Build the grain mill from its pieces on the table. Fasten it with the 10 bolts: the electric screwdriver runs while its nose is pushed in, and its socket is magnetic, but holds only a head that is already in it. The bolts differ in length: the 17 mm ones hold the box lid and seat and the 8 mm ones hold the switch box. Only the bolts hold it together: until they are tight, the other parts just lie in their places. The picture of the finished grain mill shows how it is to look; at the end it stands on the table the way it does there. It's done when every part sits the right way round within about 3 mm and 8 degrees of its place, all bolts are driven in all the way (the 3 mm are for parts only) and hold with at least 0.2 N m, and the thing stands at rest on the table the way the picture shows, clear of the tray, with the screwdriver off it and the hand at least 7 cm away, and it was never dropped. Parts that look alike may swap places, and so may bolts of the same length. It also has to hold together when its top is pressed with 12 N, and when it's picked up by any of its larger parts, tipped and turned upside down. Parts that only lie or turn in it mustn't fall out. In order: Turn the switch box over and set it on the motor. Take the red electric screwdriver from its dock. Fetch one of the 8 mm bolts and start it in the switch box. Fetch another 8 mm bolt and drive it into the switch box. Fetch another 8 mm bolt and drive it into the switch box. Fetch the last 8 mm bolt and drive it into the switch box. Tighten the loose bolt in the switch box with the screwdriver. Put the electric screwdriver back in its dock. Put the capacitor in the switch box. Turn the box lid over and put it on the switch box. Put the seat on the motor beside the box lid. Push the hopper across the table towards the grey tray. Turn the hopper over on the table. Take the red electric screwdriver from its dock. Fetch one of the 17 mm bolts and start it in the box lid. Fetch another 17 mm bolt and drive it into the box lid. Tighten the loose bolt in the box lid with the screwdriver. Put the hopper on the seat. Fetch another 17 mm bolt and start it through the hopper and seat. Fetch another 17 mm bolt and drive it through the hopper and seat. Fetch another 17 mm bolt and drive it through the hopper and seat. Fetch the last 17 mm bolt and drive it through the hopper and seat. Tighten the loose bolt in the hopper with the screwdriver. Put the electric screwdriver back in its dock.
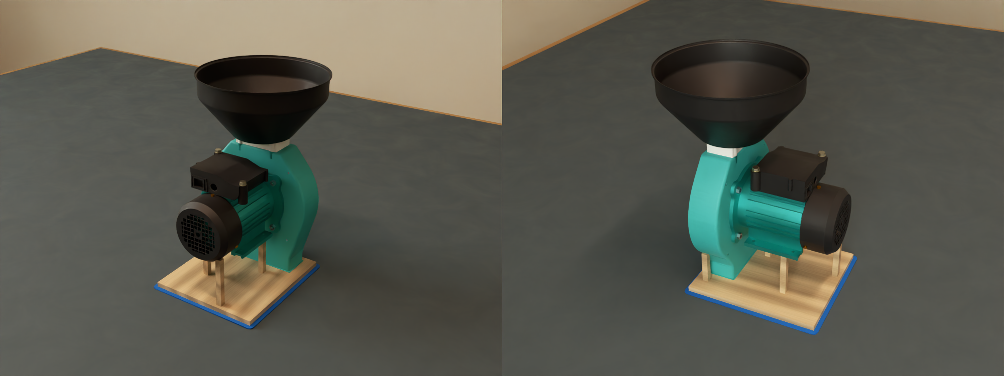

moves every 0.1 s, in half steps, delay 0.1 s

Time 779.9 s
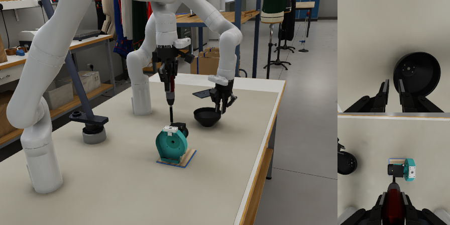C523 R497581504500600500459500409030e444490447 L553627551489599509425486565020e513494574

hold
hold
hold
hold
hold
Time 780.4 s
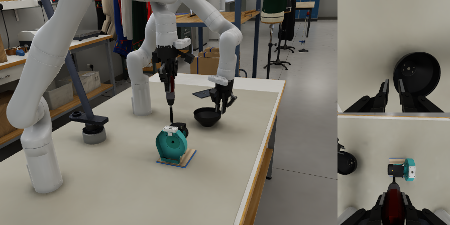C523 R497582504500600500459500409030e444490447 L553627551489599509425486565020e513494574

hold
hold
hold
hold
hold
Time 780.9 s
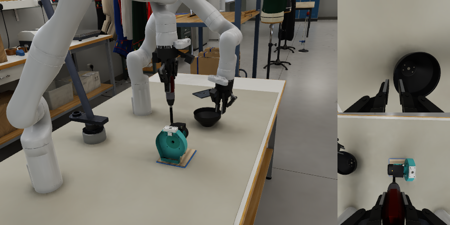C523 R497582504500600500459500409030e444490447 L553627551489599509425486565020e513494574

hold
hold
hold
hold
hold
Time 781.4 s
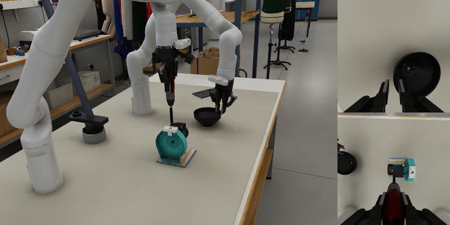C523 R497582504500600500459500409030e444490447 L553627551489599509425486565020e513494574

hold
hold
hold
hold
hold
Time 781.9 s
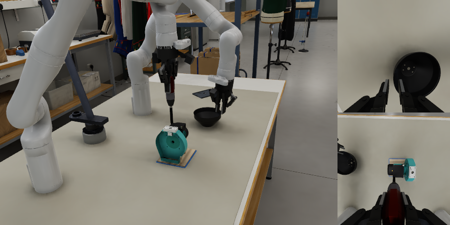C523 R497582504500600500459500409030e444490447 L553627551489599509425486565020e513494574

hold
hold
hold
hold
hold
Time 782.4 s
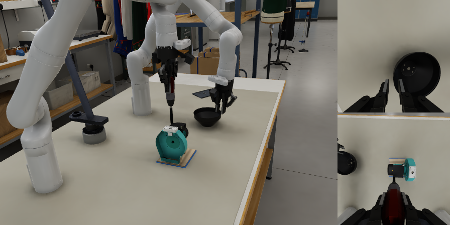C523 R497582504500600500459500409030e444490447 L553627551489599509425486565020e513494574

hold
hold
hold
hold
hold
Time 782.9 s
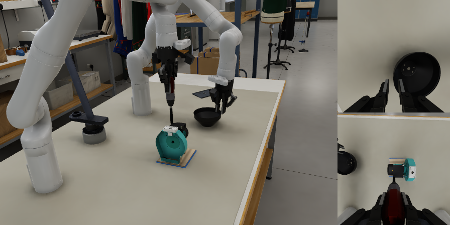C523 R497582504500600500459500409030e444490447 L553627551489599509425486565020e513494574

hold
hold
hold
hold
hold
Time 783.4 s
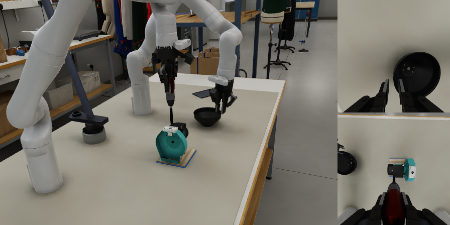C523 R497582504500600500459500409030e444490447 L553627551489599509425486565020e513494574

hold
hold
hold
hold
hold
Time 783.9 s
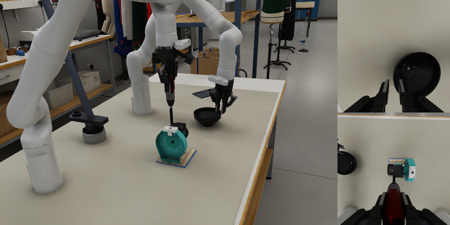C523 R497582504500600500459500409030e444490447 L553627551489599509425486565020e513494574

hold
hold
hold
hold
hold
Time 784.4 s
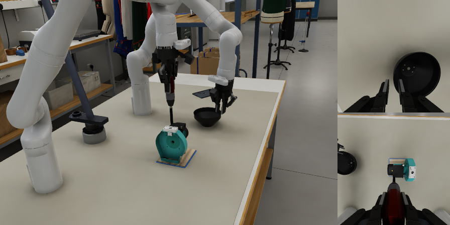C523 R497582504500600500459500409030e444490447 L553627551489599509425486565020e513494574

hold
R502498499
R502486499
R502476499
R502464499e494496496
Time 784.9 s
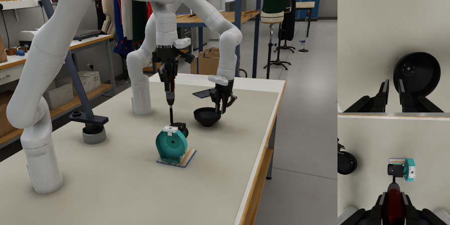C523 R498581503500600501459500409030e444490447 L553627551489599509425486565020e513494574

R508466490
R517482475
R523494459
R524498456
R525500454
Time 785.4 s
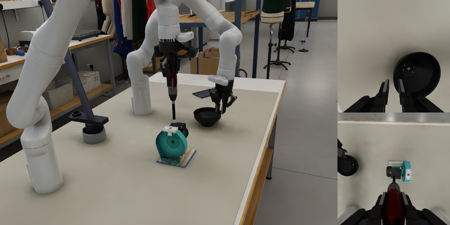C523 R501576499500600501459501409030e443489445 L553627551489599509425486565020e513494574

R527500457
R521504469
R510510484
R505508496
hold
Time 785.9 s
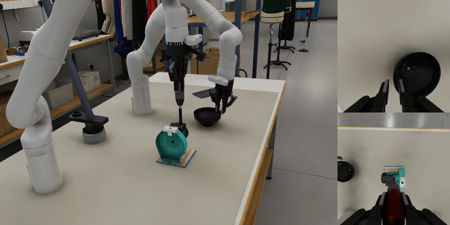C523 R506577490500600501459501409030e444491441 L553627551489599509425486565020e513494574

R500498500
hold
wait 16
R502500499
R503502497
R501504497
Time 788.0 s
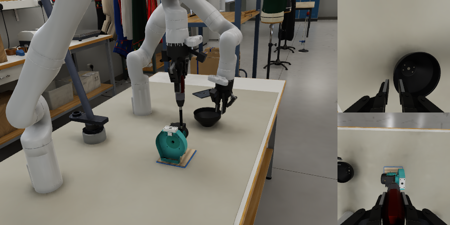C523 R506578489500600501459501409030e444491441 L553627551489599509425486565020e513494574

R500504500
R501504502
R501504502
R501506502
R500508500
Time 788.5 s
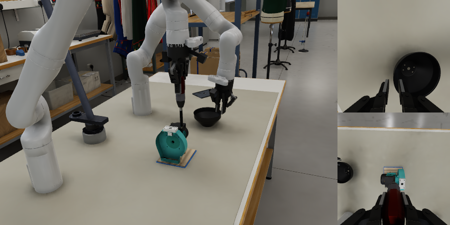C523 R506578489500600500459500409030e445491441 L553627551489599509425486565020e513494574

R502510499
R502510499
R502510499
R500512500
hold
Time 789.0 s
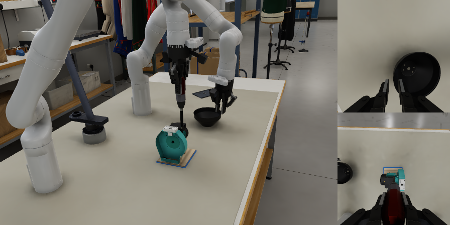C523 R507579489500600500459500409030e445491441 L553627551489599509425486565020e513494574

R499514503
R499514503
R498516501
R499518503
R499520503
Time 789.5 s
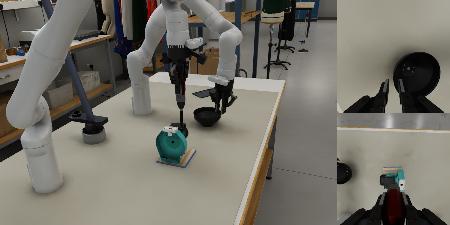C523 R507579489500600499459499409030e445491441 L553627551489599509425486565020e513494574

hold
R499522503
hold
hold
hold
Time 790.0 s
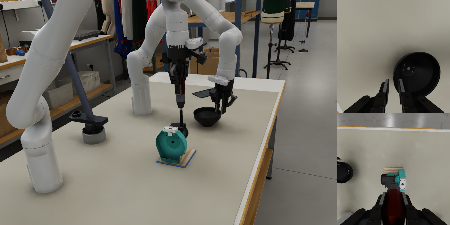C523 R507579489501600500459500409030e445491441 L553627551489599509425486565020e513494574

hold
hold
hold
hold
hold
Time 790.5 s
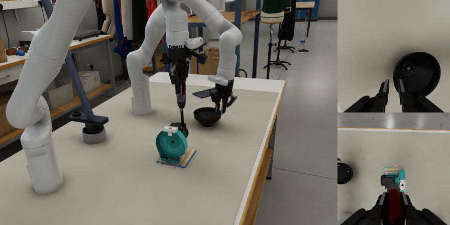C523 R507579489501600499459500409030e445491441 L553627551489599509425486565020e513494574

hold
hold
hold
hold
R501504508505500498500
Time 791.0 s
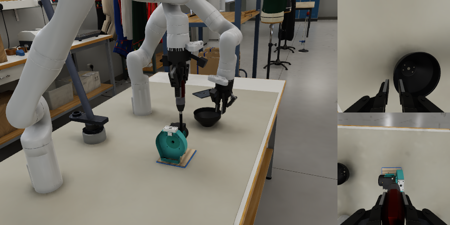C523 R506581488499600498459498409030e446492441 L553627551489599509425486565020e513494574

hold
hold
hold
hold
hold
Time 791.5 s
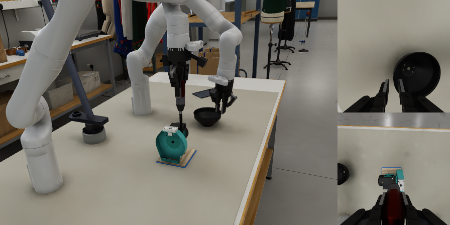C523 R506582488499600498459498409030e446492441 L553627551489599509425486565020e513494574

hold
hold
hold
hold
hold
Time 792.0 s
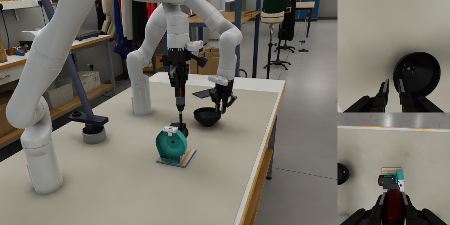C523 R506582488499600498459498409030e446492441 L553627551489599509425486565020e513494574

hold
hold
hold
hold
hold
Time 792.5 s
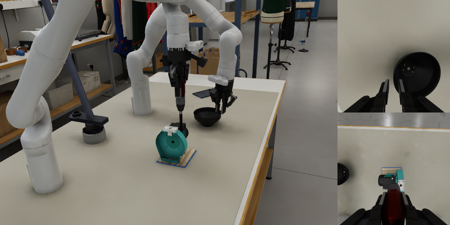C523 R506582488499600498459498409030e446492441 L553627551489599509425486565020e513494574

hold
hold
hold
hold
hold
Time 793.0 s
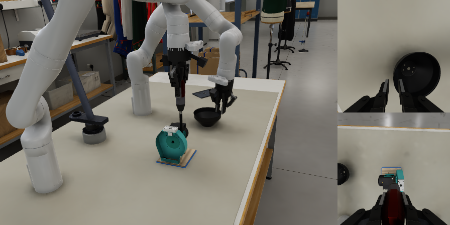C523 R506582488499600498459498409030e446492441 L553627551489599509425486565020e513494574

hold
hold
hold
hold
hold
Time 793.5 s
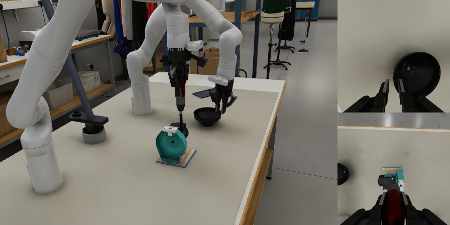C523 R506582488499600498459498409030e446492441 L553627551489599509425486565020e513494574

hold
hold
hold
hold
hold
